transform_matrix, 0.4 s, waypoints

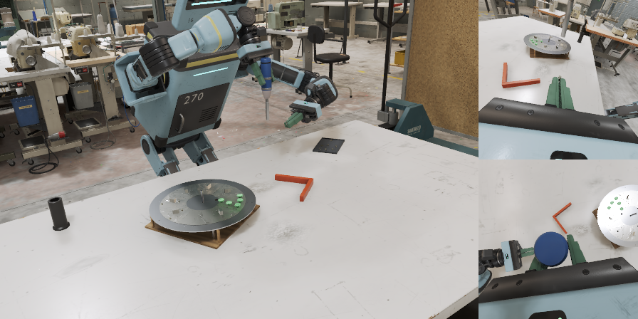R 523 -48 336, 50 0 -87, 0 -100 0, 34. L 516 64 154, -1 -95 -30, -100 1 -1, 2. Base. Camera 1489 -1026 645, -69 60 -39, 67 74 -6
right matrix: 0.869 -0.004 0.496 0.523 -0.004 -1.000 -0.001 -0.048 0.496 -0.001 -0.869 0.336; gripper: 0.034
left matrix: -0.010 -1.000 -0.005 0.516 -0.298 0.008 -0.955 0.064 0.955 -0.008 -0.298 0.154; gripper: 0.002
base: 0.000 0.000 0.000

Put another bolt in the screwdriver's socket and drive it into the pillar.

right matrix: 0.865 0.005 0.502 0.525 0.003 -1.000 0.005 0.014 0.502 -0.002 -0.865 0.335; gripper: 0.000
left matrix: -0.011 -1.000 -0.005 0.518 -0.262 0.007 -0.965 0.059 0.965 -0.010 -0.262 0.158; gripper: 0.000
base: 0.001 0.000 -0.001
